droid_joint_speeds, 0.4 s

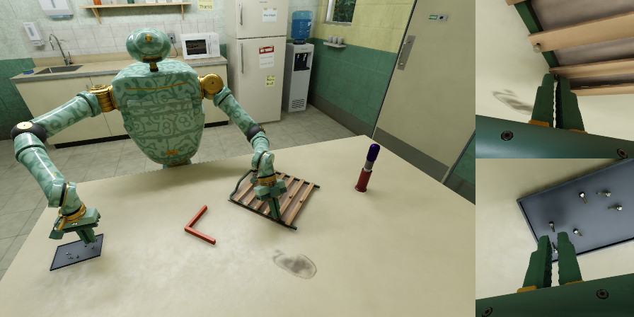R joints 97 42 -108 78 -112 82 13, 572 -294 39, 0 0 -100, 0 -100 0, 9. L joints 46 35 -26 83 57 -91 55, 645 368 39, 49 10 -86, -19 98 0, 5. Torso joints 258. Base. Camera 1193 99 692, -81 19 -55, 25 97 -3

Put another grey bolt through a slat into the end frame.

[0.00, 0.00, 0.00, 0.00, 0.00, 0.00, 0.00, 0.92, -0.01, 0.00, 0.00, 0.01, 0.00, 0.01, 0.00, 0.82, 0.000, 0.000, 0.000, 0.000]
